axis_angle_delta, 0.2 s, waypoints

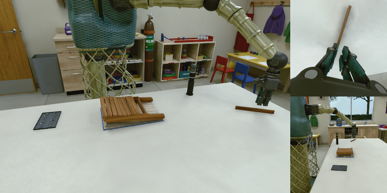R 723 -791 65, -1 1 -100, 51 86 0, 16. Base. Camera -167 -1422 517, 27 85 -45, 95 -30 2

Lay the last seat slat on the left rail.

position: -0.1 -0.6 -1.5; rotation: -0.58 -0.81 0.00 0.5
base: 0.0 0.0 0.0
